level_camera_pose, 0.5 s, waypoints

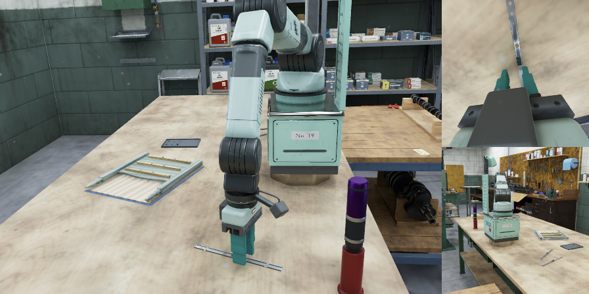R 25 498 728, 0 100 0, 46 0 89, 30. Camera 1284, -2 33 94, 100 5 0
R506625432500600500546500589030

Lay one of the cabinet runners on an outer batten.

R503623437500600500547500588030
